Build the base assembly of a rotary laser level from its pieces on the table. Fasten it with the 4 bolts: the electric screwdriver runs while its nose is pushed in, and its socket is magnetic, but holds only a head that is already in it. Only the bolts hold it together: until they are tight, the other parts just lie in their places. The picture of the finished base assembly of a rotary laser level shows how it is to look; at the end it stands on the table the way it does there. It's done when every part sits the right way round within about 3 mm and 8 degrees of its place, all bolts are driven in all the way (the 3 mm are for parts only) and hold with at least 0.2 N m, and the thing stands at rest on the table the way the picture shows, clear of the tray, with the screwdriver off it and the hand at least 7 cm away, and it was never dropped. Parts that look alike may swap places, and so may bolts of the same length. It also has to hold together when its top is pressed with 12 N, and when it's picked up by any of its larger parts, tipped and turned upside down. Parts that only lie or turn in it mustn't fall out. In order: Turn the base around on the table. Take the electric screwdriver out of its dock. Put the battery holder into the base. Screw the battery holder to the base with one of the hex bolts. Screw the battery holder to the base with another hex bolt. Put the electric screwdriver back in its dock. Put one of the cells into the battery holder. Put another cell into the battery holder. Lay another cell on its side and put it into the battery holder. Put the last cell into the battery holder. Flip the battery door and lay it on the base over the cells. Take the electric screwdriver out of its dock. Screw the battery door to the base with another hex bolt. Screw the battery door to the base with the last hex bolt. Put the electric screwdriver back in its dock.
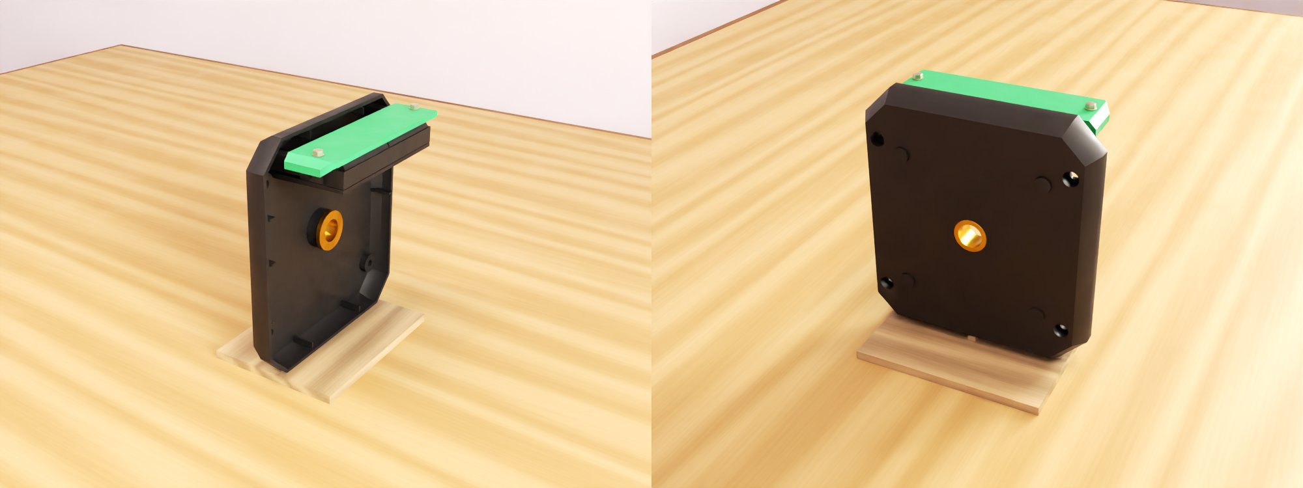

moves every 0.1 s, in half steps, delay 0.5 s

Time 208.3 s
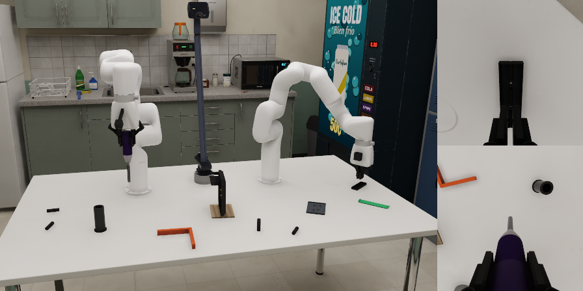C516 R418607642499600500400499501036e395554746 L674677745500600500575500433005e590555754

R507496504
hold
hold
hold
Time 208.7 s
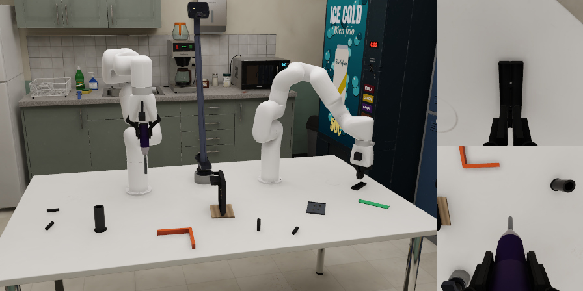C516 R432601649500600500401500485036e394554747 L674677745500600500575500433005e590555754

hold
hold
hold
hold
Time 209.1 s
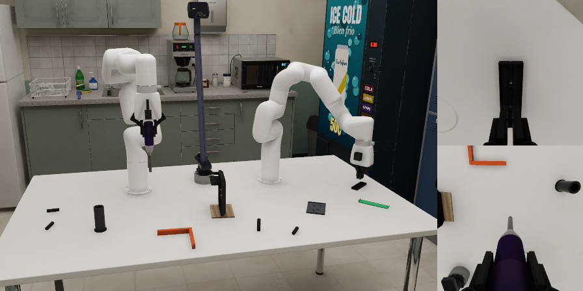C516 R435601650500600500402500482036e394554747 L674677745500600500575500433005e590555754

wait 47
L500510500
L500524498
L498534498
L500532498
L500528500
L500524500
L502514500
L500506500
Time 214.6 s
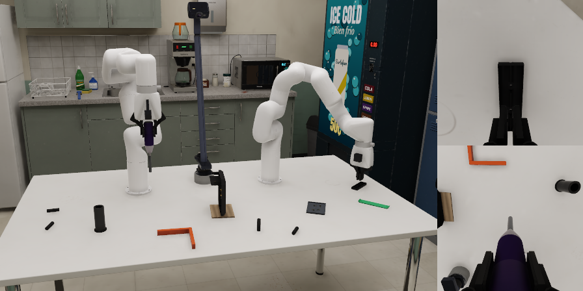C516 R435601650500600500402500482036e394554747 L674680745500600500574500433005e591555753

L500500500500500498494
L500500502500500500500
hold
hold
